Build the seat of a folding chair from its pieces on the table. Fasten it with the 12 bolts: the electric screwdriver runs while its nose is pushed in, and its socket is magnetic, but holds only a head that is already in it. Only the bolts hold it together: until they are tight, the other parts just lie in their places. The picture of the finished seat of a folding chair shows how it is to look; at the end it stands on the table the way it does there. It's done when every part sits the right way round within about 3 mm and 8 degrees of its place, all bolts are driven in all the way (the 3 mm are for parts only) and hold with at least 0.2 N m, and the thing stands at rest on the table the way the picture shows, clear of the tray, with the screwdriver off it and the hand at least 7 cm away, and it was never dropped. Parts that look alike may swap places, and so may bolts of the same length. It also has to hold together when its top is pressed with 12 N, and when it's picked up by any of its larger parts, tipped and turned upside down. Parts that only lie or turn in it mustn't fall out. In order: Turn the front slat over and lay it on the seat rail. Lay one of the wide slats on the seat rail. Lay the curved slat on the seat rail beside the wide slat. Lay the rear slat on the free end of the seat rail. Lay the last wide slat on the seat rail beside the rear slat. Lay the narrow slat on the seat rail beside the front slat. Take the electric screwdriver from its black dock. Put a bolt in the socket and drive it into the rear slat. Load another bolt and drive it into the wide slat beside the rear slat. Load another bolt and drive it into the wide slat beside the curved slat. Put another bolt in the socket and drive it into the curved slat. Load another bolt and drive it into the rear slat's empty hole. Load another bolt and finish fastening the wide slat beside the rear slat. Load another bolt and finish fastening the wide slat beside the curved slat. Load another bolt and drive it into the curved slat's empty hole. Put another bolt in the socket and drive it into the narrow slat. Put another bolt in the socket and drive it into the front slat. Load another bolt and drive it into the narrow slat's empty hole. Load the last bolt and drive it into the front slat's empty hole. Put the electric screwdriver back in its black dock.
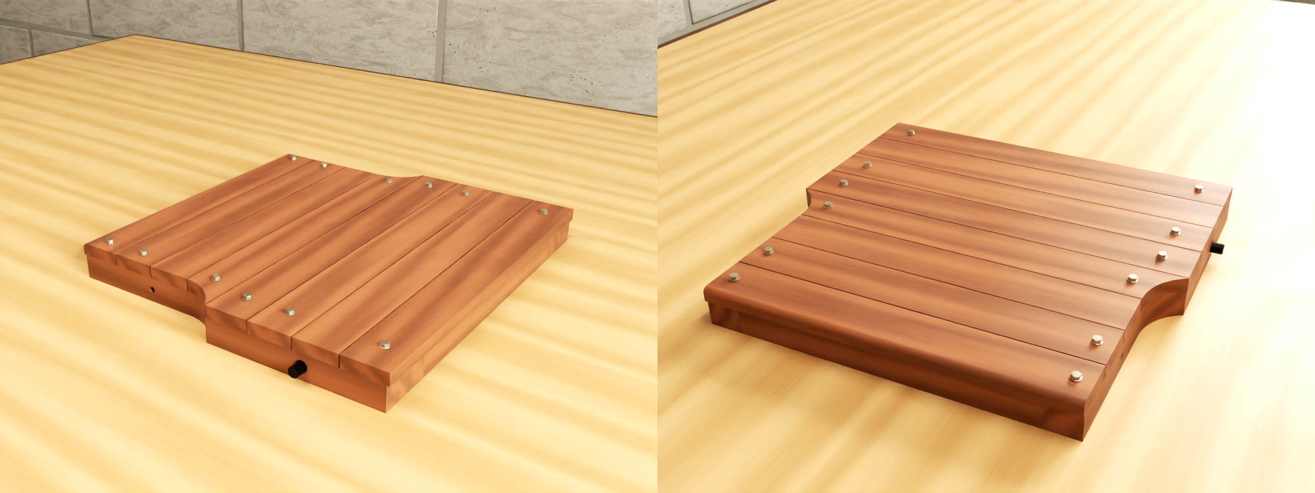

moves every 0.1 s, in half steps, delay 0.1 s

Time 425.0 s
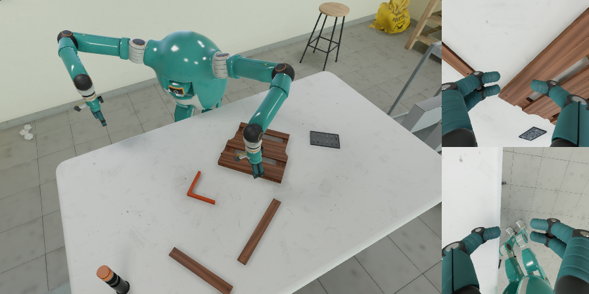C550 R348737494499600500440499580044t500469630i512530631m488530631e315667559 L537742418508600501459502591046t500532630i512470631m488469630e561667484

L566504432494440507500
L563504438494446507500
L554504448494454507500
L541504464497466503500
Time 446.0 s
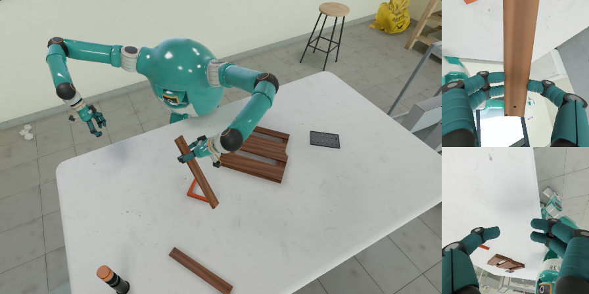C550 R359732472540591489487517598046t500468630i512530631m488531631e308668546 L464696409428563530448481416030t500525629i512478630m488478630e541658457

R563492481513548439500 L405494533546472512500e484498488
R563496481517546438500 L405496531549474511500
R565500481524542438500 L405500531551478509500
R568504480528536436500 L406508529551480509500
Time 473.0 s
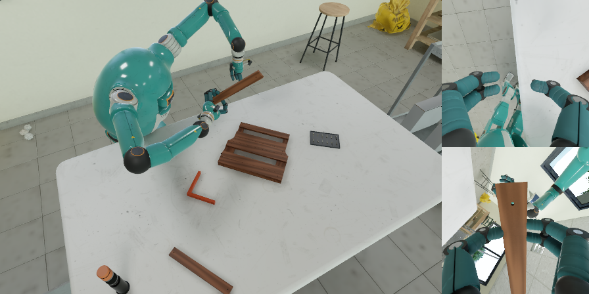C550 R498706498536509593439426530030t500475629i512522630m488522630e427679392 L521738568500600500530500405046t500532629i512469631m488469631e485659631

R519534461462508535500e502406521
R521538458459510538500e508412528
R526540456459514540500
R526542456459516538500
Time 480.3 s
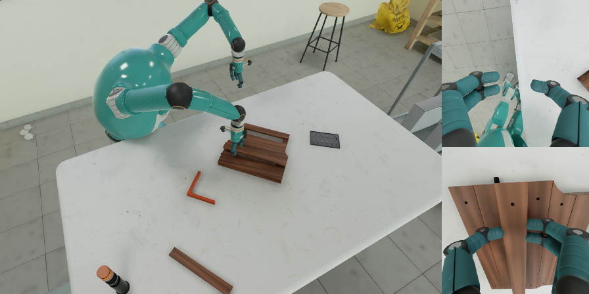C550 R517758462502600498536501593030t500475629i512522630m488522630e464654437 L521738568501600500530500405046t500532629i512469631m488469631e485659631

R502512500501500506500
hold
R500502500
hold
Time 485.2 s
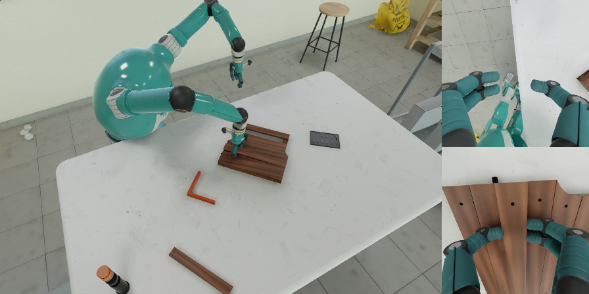C550 R517760462498600499536502593030t500475629i512522630m488522630e465657437 L520738568500600500530500405046t500532629i512469631m488469631e485659631

Rt500498500i500502500m500502500
Rt500497500i500503500m500503500
Rt500495501i500505500m500505500
Rt500496500i500505500m500505500
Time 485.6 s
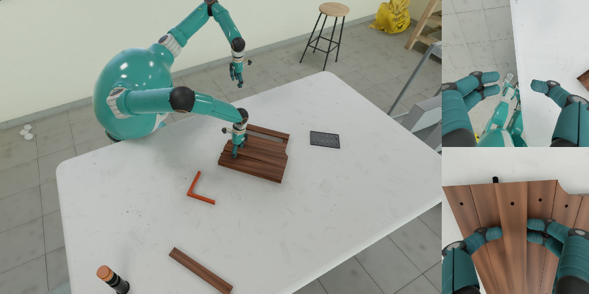C550 R518760462498600499536502593036t500472629i512525630m488525631e465657437 L520738568500600500530500405046t500532629i512469631m488469631e485659631

Rt500498500
hold
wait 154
R500496500
R500488502
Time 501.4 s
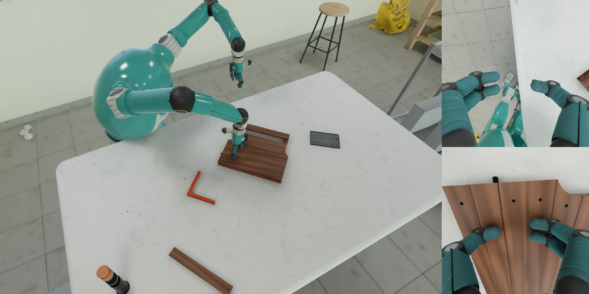C550 R518760462498600499536502593044t500469630i512529630m488530631e465657437 L520738568500600500530500405046t500532629i512469631m488469631e485659631

R500474502
R498464500
R494454489500494500500e480486471
R489448475500484500500t500499500i500502500m500501500
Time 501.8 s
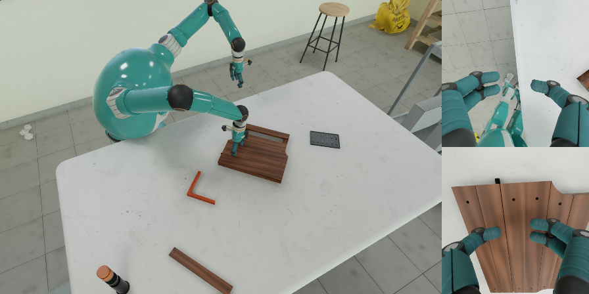C550 R517754462498600499535502594044t500469630i512529630m488530631e462653434 L521738568500600500530500405046t500532629i512469631m488469631e485659631

R481452457502472500500e463490445
R471462445502460500500i500501500m500501500e456502431
R465474425500450500500
R462482412500442500500
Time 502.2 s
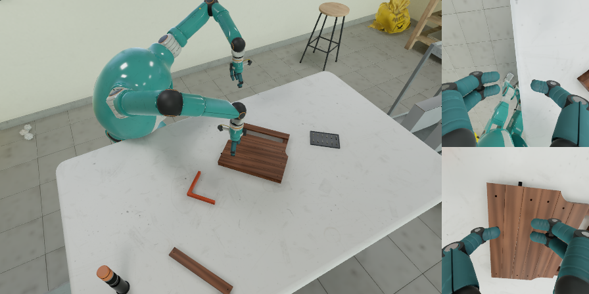C550 R512745452499600499512501599046t500468630i512531630m488530631e452652420 L521738568500600500530500405046t500532629i512469631m488469631e485659631

R459490407502438500500
R457496407502438500500
R456500409500436502500
R456500409500436502500
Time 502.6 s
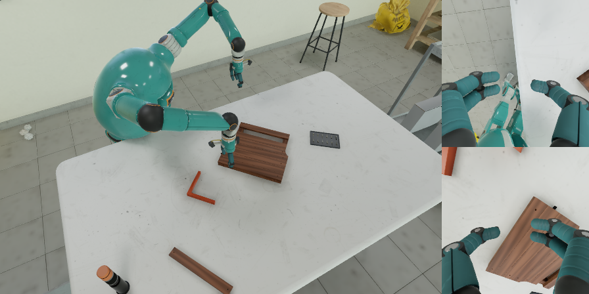C550 R503743432499600500466500594046t500468630i512531630m488531631e438655406 L520738568500600500530500405046t500532629i512469631m488469631e485659631

R457502407500438500500
R457504407500438500500
R456506409500436500500e442514467
R456508409500436500500
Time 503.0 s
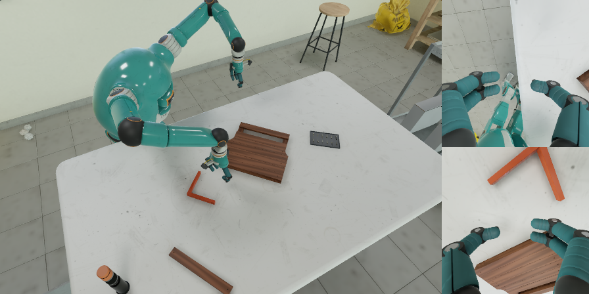C550 R494743412499600500427500569046t500468630i512531630m488531631e424659397 L520738568500600500530500405046t500532629i512469631m488469631e485659631

R455510406500436500500
R455512406500436500500
R456512409500438500500
R458516411500438500500
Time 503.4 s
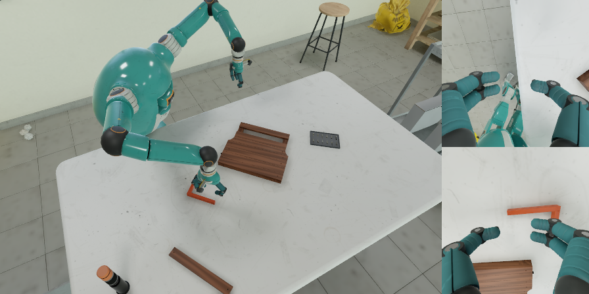C550 R484746391500600500404500528046t500468630i512531630m488531631e412663392 L520738568500600500530500405046t500532629i512469631m488469631e485659631

R458518409500436500500
R456520409500438500500
R456520411500438500500e481510494
R458520411500438500500
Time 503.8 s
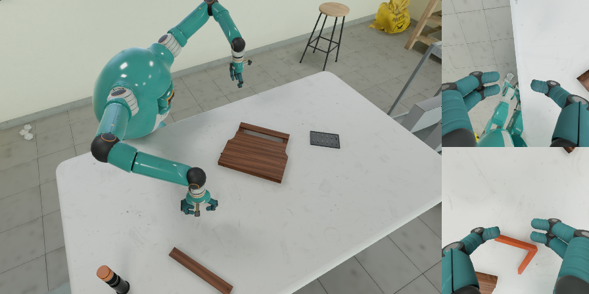C550 R476749374500600500401500487046t500468630i512531630m488531631e407667390 L521738568500600500530500405046t500532629i512469631m488469631e485659631

R460522412498438500500
R456528411500438500500
R458528411500438500500
R463530416498442498500
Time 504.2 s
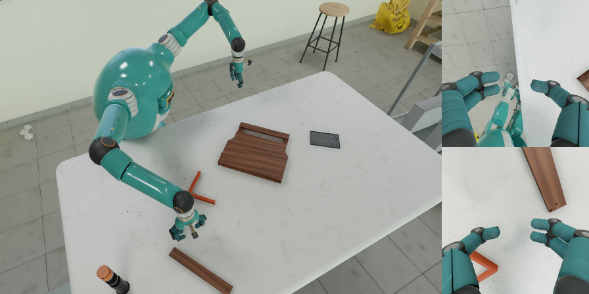C550 R465755352499600501420500440046t500468630i512531630m488531631e406671388 L520738568500600500530500405046t500532629i512469631m488469631e486658631

R472532431498452498500
R478534448500462500500
R485536466500476500500
R492536480498488500500
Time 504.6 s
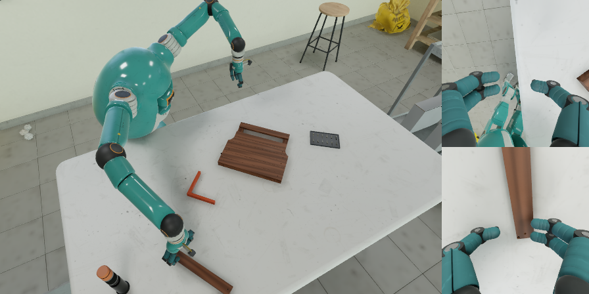C550 R459762339500600501444501417046t500468630i512531630m488531631e411678388 L520738568501600500530500405046t500532629i512469631m488469631e486658631

R498528491498494500500
R500520498
R500512500
R500506500
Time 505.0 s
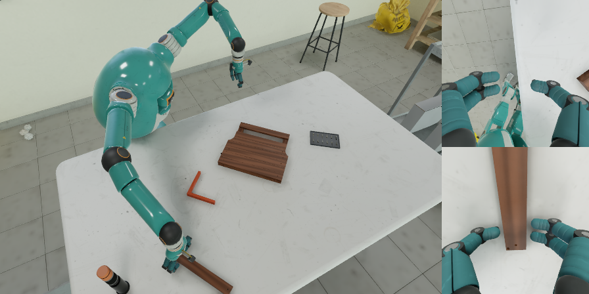C550 R459767337500600500447500415046t500468630i512531630m488531631e412680388 L520738568501600500530500405046t500532629i512469631m488469631e486658631

hold
hold
hold
R500500500
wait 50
Rt500503500i500495500m500495500
R500502500
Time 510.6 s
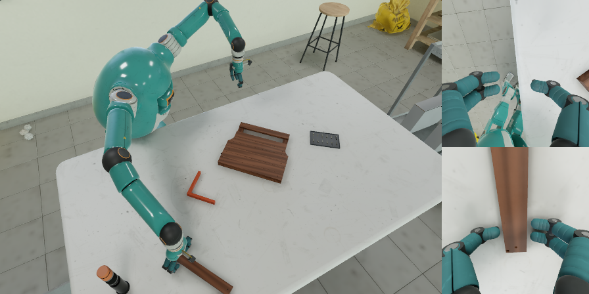C550 R459768337500600500447500415046t500468630i512531630m488531631e412680388 L520738568500600500530500405046t500532629i512469631m488469631e486658631

R500504500t500506500i500495500m500495500
Rt500505500i500495500m500495500
Rt500504500i500495500m500495500
Rt500501500i500495500m500495500
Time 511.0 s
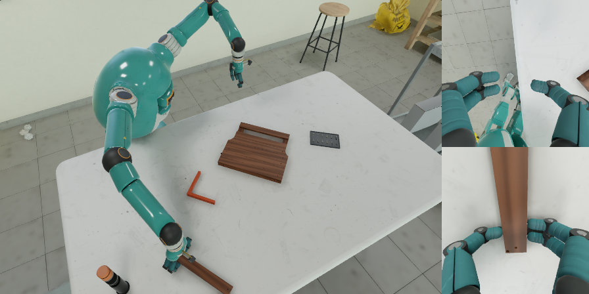C550 R459768337500600500447500415035t500473630i512525630m488525630e412680388 L520738568501600500530500405046t500532629i512469631m488469631e486658631

Rt500501499i500499500m500499500
Rt500507496i500495497m500495497
Rt500513493i500490495m500490495
Rt500514493i500489495m500489495
Rt500515494i500488496m500487496
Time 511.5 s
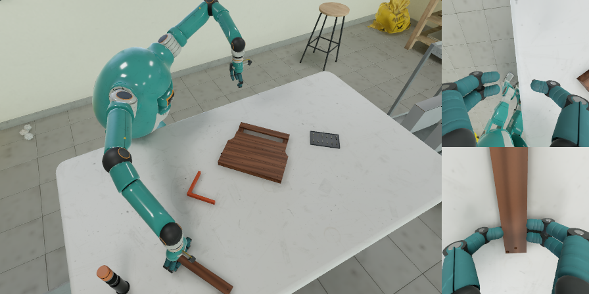C550 R459768337500600500447500415031t500475628i512523630m488523629e412681388 L520738568500600500530500405046t500532629i512469631m488469631e486658631

hold
R500498500i500488496
R500496500
R500490500m500487495
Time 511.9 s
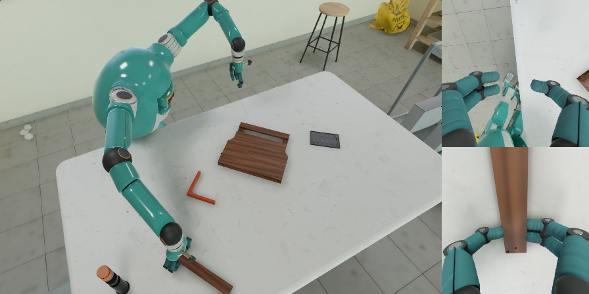C550 R459768337500600500447500415030t500475629i512522630m488522630e412680388 L521738568500600500530500405046t500532629i512469631m488469631e486658631

R500484498e502488502
R500476498 Le500504502
R502466500i500487494
R498460502
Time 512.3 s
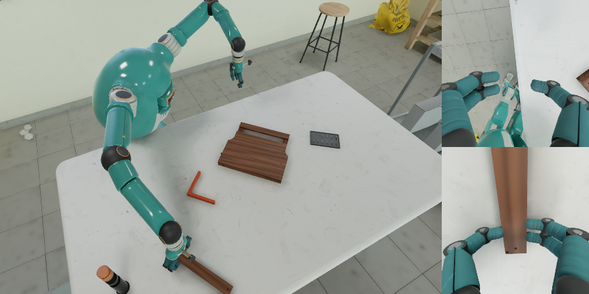C550 R459764337500600500447500415030t500475629i512522630m488522630e411678388 L520738568500600500530500405046t500532629i512469631m488469631e486659631

R502446502
R502446511502502500500
R505444524506504499500
R508448541511504496500
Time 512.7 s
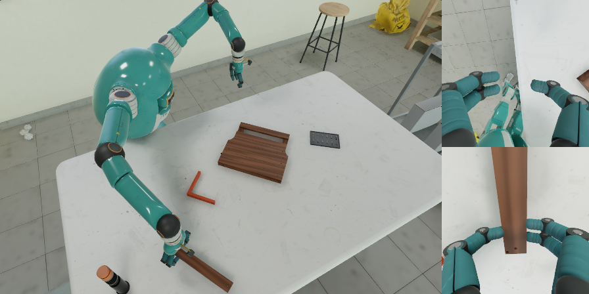C550 R459753338500600501446501416030t500475629i512522630m488522630e408674388 L520737568501600500530500405046t500532629i512469631m488469631e486659631

R512452556515506495500e475474503
R516456567520508494500
R520460578522508492500
R517464583522508492500 L500500498498496502500
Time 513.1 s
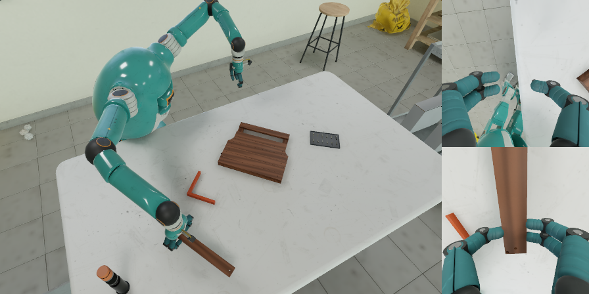C550 R463742354505599515442515420030t500475629i512522630m488522630e401669388 L521738568500600500530500405046t500532629i512469631m488469631e486658631

R518464586524508493500 L500498492495490503500
R518466586524508493500 L501496486490478506500
R518468588524508495500 L505494477486464509500
R520466588526510495500 L507492469481452512500
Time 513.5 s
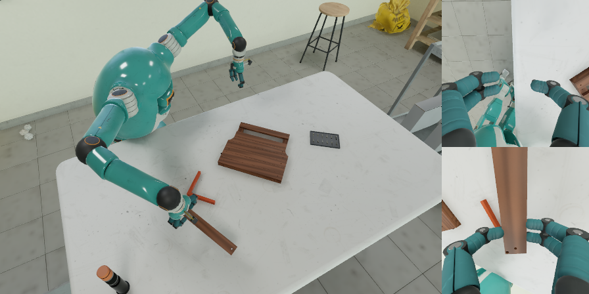C550 R466736370511595529438529427030t500475629i512522630m488522630e396668389 L521737566497600495542496409046t500532629i512469631m488469631e486659631

R519466590526510495500 L506490462478442518500
R518468588526508495500 L505490458475436521500
R520470586526508493500 L505490456476436526500
R520470586526508495500 L507492457477436530500
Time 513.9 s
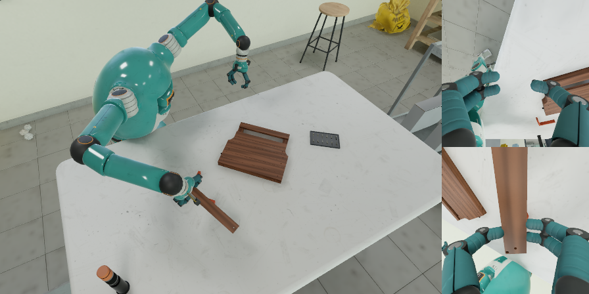C550 R471728393517587547435546439030t500475629i512522630m488522630e391667389 L522735556489596473581493442046t500532629i512469631m488469631e487660631

R518472586526508495500 L508494455477438532500e506502493
R518474588526508495500 L507496457478438536500
R518474588526506495500 L508496455479440539500
R520474588525506497500 L508498455481442543500
